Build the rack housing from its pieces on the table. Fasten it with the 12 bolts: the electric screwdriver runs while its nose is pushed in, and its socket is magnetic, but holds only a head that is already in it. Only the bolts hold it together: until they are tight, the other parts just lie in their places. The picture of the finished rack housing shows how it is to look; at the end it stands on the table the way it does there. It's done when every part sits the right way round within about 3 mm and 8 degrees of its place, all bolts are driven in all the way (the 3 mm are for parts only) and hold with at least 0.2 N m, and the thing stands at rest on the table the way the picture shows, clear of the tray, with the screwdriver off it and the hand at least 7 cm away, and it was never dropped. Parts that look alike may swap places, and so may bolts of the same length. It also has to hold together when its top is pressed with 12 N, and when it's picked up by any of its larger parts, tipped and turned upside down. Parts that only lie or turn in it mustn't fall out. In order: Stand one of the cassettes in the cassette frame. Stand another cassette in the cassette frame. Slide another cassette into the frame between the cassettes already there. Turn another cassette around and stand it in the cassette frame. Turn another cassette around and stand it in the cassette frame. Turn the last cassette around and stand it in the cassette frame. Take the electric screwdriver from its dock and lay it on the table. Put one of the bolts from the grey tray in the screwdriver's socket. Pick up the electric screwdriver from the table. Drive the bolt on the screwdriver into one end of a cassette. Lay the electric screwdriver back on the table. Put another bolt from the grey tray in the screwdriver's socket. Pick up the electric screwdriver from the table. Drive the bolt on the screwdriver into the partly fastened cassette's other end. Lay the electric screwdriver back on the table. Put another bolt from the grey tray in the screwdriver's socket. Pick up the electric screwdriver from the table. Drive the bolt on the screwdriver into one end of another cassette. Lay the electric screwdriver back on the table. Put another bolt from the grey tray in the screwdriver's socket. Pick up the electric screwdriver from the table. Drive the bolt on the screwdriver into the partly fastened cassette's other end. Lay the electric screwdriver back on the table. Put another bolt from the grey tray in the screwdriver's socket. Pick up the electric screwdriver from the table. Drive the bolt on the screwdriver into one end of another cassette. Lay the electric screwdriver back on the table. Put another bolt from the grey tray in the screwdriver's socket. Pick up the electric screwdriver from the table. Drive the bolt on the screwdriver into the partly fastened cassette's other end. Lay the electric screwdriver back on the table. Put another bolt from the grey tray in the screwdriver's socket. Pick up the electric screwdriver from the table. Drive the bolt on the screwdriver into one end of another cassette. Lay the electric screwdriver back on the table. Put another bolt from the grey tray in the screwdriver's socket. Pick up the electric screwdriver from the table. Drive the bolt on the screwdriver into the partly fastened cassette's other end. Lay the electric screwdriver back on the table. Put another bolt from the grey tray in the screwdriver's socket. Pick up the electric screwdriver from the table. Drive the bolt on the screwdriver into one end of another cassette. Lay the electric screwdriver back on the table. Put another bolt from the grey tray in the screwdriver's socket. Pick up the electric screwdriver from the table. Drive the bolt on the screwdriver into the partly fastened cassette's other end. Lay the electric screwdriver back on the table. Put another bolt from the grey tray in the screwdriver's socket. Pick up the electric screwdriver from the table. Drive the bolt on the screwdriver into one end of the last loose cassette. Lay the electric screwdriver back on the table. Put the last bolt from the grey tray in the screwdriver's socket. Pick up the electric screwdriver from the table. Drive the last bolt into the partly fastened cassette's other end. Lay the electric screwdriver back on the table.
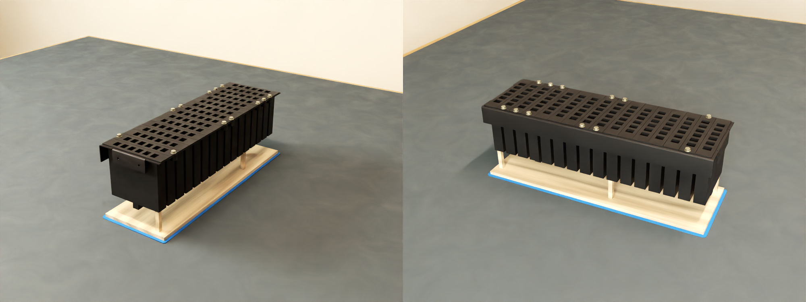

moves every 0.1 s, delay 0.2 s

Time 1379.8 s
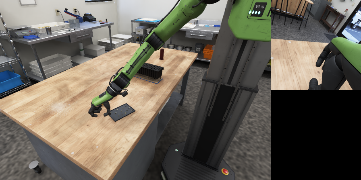C533 R453634397487597482407482467018t516520607i518562608m507543575r490541566e525553457

R525510541506485498500t500506500i500499500
R526511541506485498500t500498499i501496498m500500499r500500499
R525511537505487498500t500500498i501494497m500500497r500500497
R521510531504490499500t501501498m500500497
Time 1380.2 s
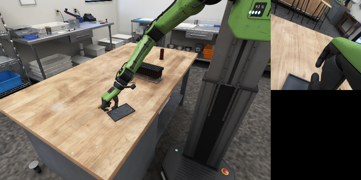C533 R464639415492599489418487445007t517530607i518561608m507543575r490541566e527544468

R517509522503494499500m500500497r500500497
R513507514502496499500t500502500i500499500m500500497r500500497
R508504507t500502500m500500497
Rm500500497r500501497
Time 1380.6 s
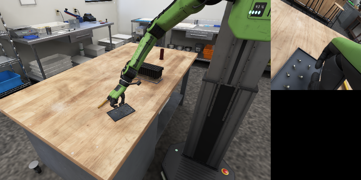C533 R472644427495600493426492434004t518531604i519556605m507543571r490541562e530541473

Rt500502500i499505502m499501504r500500505
R500500500t500501501m499502504
Rm500501504
Rt500500502m500500502r500500502
